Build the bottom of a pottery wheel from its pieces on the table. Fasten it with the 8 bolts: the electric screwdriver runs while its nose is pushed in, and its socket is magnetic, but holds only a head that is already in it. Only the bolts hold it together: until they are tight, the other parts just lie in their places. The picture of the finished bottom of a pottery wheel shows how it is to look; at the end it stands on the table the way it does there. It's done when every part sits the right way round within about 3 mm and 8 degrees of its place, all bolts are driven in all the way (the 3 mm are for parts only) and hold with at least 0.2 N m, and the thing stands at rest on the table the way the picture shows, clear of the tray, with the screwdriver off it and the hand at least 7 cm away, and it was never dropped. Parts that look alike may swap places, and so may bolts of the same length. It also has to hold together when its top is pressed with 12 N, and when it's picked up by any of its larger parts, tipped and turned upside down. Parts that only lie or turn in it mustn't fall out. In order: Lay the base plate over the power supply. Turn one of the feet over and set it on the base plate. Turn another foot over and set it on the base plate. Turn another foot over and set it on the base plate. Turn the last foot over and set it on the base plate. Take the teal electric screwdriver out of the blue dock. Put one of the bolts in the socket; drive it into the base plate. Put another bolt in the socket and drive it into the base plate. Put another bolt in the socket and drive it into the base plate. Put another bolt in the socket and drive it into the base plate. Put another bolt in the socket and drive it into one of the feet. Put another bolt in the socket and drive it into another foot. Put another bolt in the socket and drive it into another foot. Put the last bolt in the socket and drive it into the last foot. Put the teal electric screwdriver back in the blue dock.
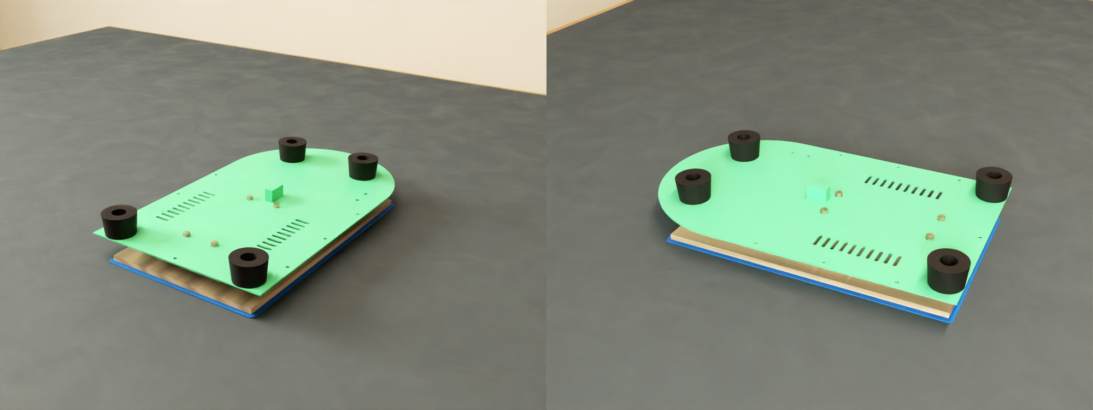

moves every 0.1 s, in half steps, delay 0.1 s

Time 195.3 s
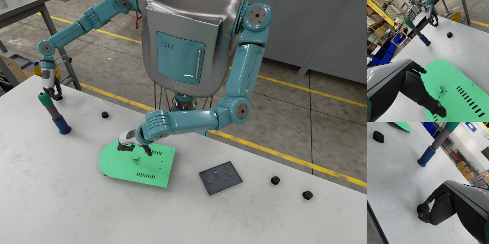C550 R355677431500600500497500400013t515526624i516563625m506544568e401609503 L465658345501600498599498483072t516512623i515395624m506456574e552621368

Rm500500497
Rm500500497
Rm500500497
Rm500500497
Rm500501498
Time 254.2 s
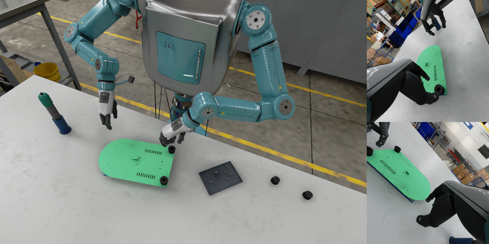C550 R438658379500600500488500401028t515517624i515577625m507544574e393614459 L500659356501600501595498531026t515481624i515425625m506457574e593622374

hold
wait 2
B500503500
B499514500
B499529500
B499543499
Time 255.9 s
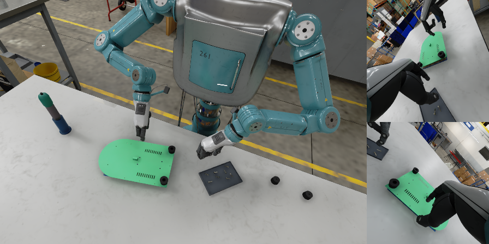C550 R472658367500600500488500401028t515517624i515577625m507544574e428614447 L534659344502600501595498530026t515481624i515425625m506457574e627622362

hold
hold
hold
hold
hold
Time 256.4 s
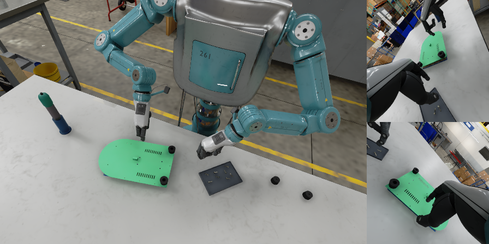C550 R472658367500600500488500401028t515517624i515577625m507544574e428614447 L534659344501600501595498530026t515481624i515425625m506457574e627622362

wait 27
L502500499t500502500i500498500
L514500497500502500500
L529500493500506500500
L550502490500510500500
L568504487500514500500
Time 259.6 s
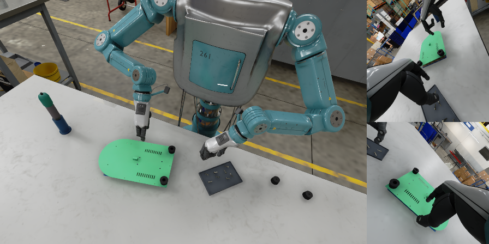C550 R472658367500600500488500401028t515517624i515577625m507544574e428614447 L542659342502600500597498525028t515483624i515423625m506457574e633619362

L582506484500518500500
L589506481501520502500
L592506484500520500500
L592504484500520500500
L593506481500520500500
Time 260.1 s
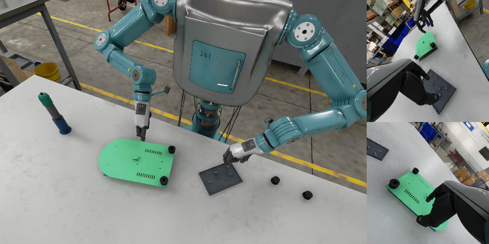C550 R472658367500600500488500401028t515517624i515577625m507544574e428614447 L563660339501600500600499509028t515483624i515423625m506457574e653603366

L595506479500520500500
L594510477500520500500
L591510476500520500500
L592508478502520499500
L589506481502520499500
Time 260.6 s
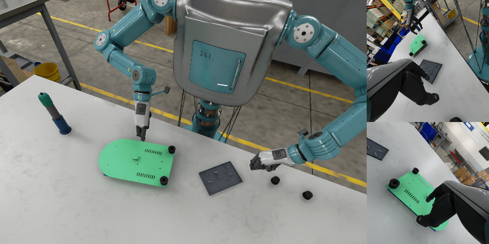C550 R472658367500600500488500401028t515517624i515577625m507544574e428614447 L588662333501600500600499491028t515483624i515423625m506457574e662589370

L579510483500518500500
L564518488500516500500
L542530492500510500500
L524534495500506500500
L510528498
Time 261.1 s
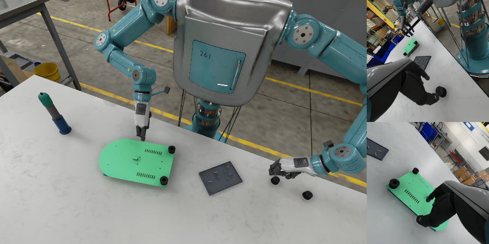C550 R472658367500600500488500401028t515517624i515577625m507544574e428614447 L603668329500600500598500479028t515483624i515423625m506457574e664588372

L503520501
hold
hold
hold
hold
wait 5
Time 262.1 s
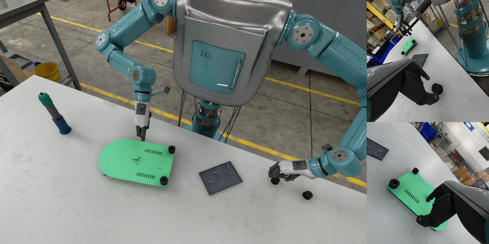C550 R472658367500600500488500401028t515517624i515577625m507544574e428614447 L603670330500600500598500479028t515483624i515423625m506457574e663590372

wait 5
L500504500
L501512502
L501520502
L500526500
L502526499
L500518500
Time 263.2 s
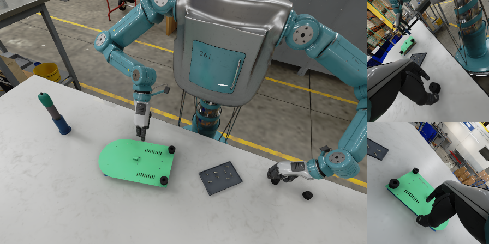C550 R472658367500600500488500401028t515517624i515577625m507544574e428614447 L603675330500600500598500479028t515483624i515423625m506457574e662593372

L500510500
hold
hold
Lt500497500i500502500
Lt500494500i500505500
Lt500495500i500505500
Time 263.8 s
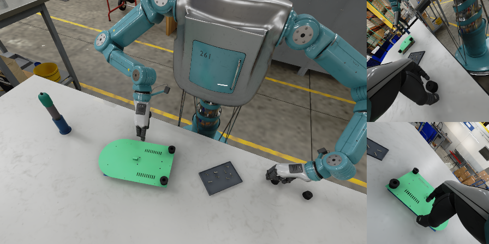C550 R472658367500600500488500401028t515517624i515577625m507544574e428614447 L603677330500600500598500479027t515482624i515424625m506457574e661594372

Lt500496500i500505500
Lt500496500i500505500
Li500505500
Lt500496500i500505500
Lt500496500i500506500
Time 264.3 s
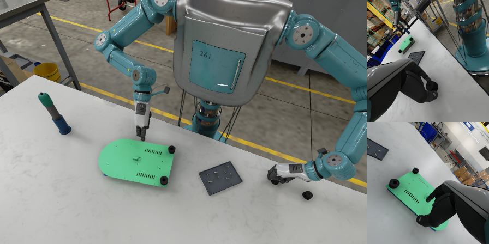C550 R472658367500600500488500401028t515517624i515577625m507544574e428614447 L603677330500600500598500479016t515475624i515431626m506457574e661594372

Lt500496500i500506500
Lt500500499i500502500
Lt500496499i501505498
Lt501491498i502510497m500500497
Lt501487497i502512496
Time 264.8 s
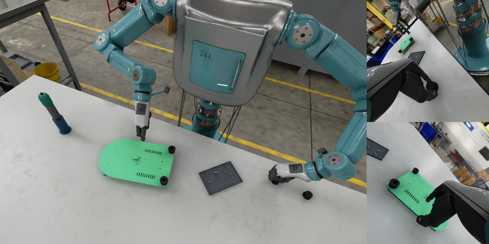C550 R472658367500600500488500401028t515517624i515577625m507544574e428614447 L603677330500600500598500479013t515474624i515435625m506457574e661594372

Li501510497m500500497
Li501511497m500500497
Lm500500497
Lm500500497
Lm500500497
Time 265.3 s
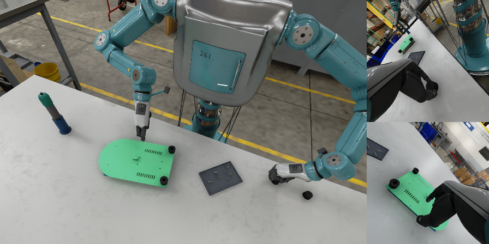C550 R472658367500600500488500401028t515517624i515577625m507544574e428614447 L603677330500600500598500479012t515473624i515435625m506457568e661594372

Lm500500497
Lm500500497
hold
Lm500499498
hold
Lm500499499
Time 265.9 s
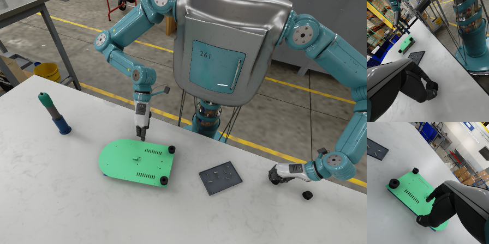C550 R472658367500600500488500401028t515517624i515577625m507544574e428614447 L603677330500600500598500479013t515473624i515435625m506455563e661594372

Lm500499499
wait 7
R504498499500504494500 L500492500
R509494496501506487500 L500484500
R521488492505512474500 L500470500
R530484489505518464500 L500460500
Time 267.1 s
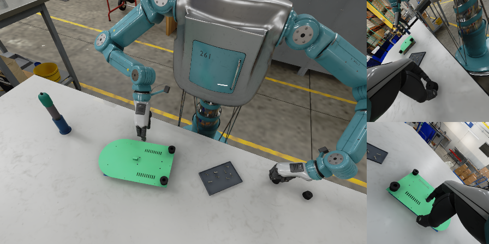C550 R475657366510600501483503401028t515517624i515577625m507544574e428614447 L603673330500600500598500479013t515473624i515435625m506455563e662592372

R534482487506524455500 L496450501
R537482484506526448500 L488448502503498503500
R536478477507526446500 L471452507509494507500
R533478474508526448500 L452462514516492513500
R530480473508526448500 L433472521520490518500
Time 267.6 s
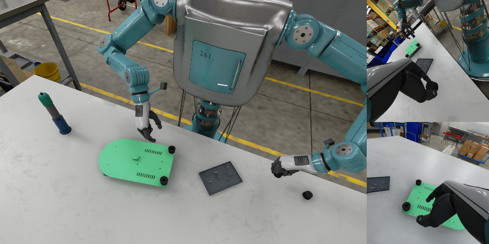C550 R487650360557582499465523409028t515517624i515577625m507544574e432618446 L596660332493599507598508484013t515473624i515435625m506455563e664587372

R530482471507528446500 L418478525524486523500
R526482468507528446500 L409482526525486525500
R521482466507528446500 L409484526525486525500e479540491
R515482462508526448500 L411482524526484524500
R511482462506526448500 L411482519529484525500
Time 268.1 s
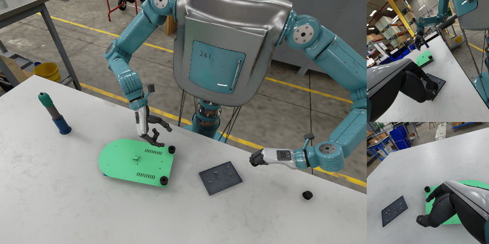C550 R494644350588546486462548421028t515517624i515577625m507544574e437624445 L571655340470591527595531502013t515473624i515435625m506455563e659597369

R504482460505528447500 L410482515528484528500
R499482460507528446500 L409484514528482528500
R496484461507524450500e524516495 L406482511530482529500
R493488464505522457500 L404482507531482531500
R494492472505518468500 L406480502531480531500e448558505
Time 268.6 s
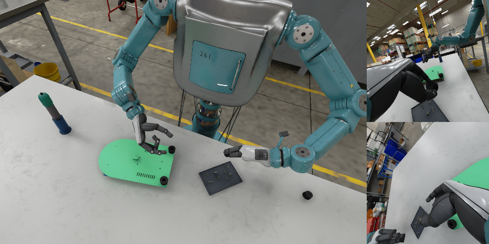C550 R494639340594509468471566431028t515517624i515577625m507544574e444629444 L547650343445572542584549524013t515473624i515435625m506455563e648613369

R497496482503512480500 L409480498534478532500
R498498490500506489500 L409478492536478533500
L410480488537478535500
L412480478537478535500
L417482474538476537500e402566542
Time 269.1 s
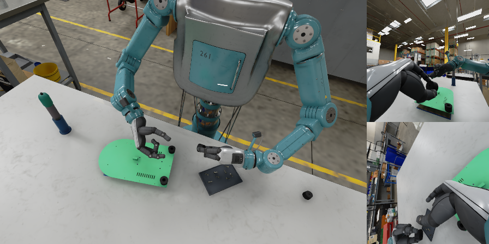C550 R493638338593500463474570434028t515517624i515577625m507544574e446631444 L522643340420536547559557557013t515473624i515435625m506455562e629630374

L425482471537476535500e397560550
L435484471534478532500
L452488476526484524500e420530537
L470494484517490515500e439520532
L486498492509494507500
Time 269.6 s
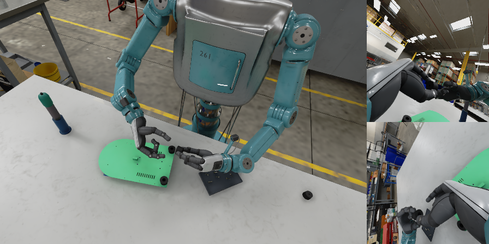C550 R493638338593500463474570434028t515517624i515577625m507544574e446631444 L507638333408501538534550580013t515473624i515435625m506455562e606640384

L495498498
hold
L500500500
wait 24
R503500501
R510500498
